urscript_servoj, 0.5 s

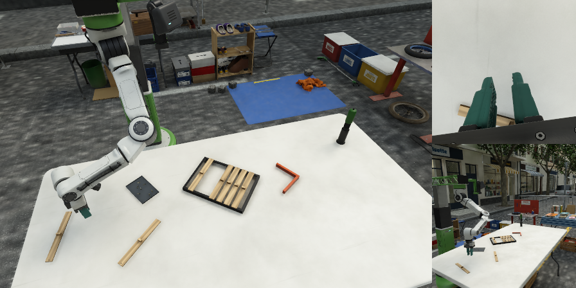R joints -19 57 101 82 -58 -77 1, 706 -243 75, -1 0 -100, 94 33 -1, 24. Torso joints 560. Base. Camera 1449 168 1032, -72 16 -68, 24 97 -3
servoj([-0.3319, 0.9946, 1.7570, 1.4392, -1.0144, -1.3480, 0.0109])
rq_move(191)
set_torso([0.560])
set_base([0.000, 0.000, 0.0000])

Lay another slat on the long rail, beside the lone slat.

servoj([0.0520, 1.0372, 1.6258, 1.0535, -1.1174, -1.2737, 0.4903])
set_base([0.000, 0.000, -0.0001])
